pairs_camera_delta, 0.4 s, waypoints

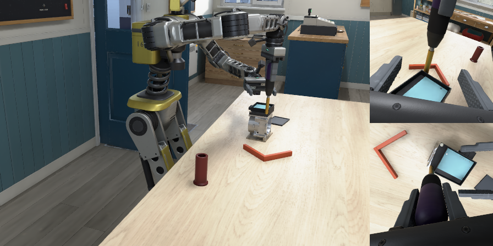R 334 -180 1497, -3 94 33, -24 -32 91, 35. L 324 -126 1592, 8 46 -88, -100 0 -9, 90. Base. Camera 1338, 3 -94 -33

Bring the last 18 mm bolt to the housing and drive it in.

R: position x=+0 y=+5 z=+2 rotation rx=+0.0 ry=+0.1 rz=+0.1 grip=-10 | L: position x=+0 y=+0 z=+0 rotation rx=+0.1 ry=+0.0 rz=+0.0 | base forward=+0 left=+0 turn_left=+0.0
